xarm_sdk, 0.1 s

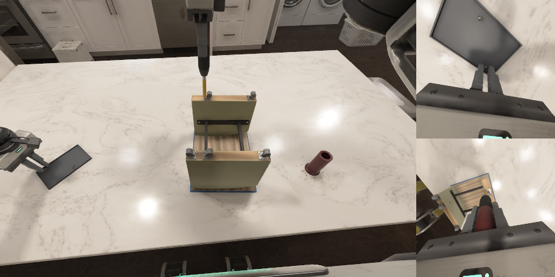R 541 -23 1104, 0 0 -100, 99 -14 0, 30. L 430 529 787, 0 -1 -100, -96 29 0, 11. Base. Head -4 53. Camera 114 -5 1307, 60 -4 -80, -7 -100 0
right.set_servo_cartesian([541.2, -23.3, 1104.2, -179.9, 0.0, 81.8])
right.set_gripper_position(231)
left.set_servo_cartesian([429.8, 529.3, 787.0, -179.7, -0.3, -107.0])
left.set_gripper_position(81)
base.move(0.0, 0.0, 0.0)
head.move(-3.9, 52.9)

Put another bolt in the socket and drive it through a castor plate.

right.set_servo_cartesian([541.2, -24.3, 1101.2, -179.9, 0.0, 81.8])
right.set_gripper_position(154)
left.set_servo_cartesian([427.0, 521.6, 782.4, -179.7, -0.3, -107.6])
base.move(0.1, 0.0, 0.0)
head.move(-3.9, 52.8)
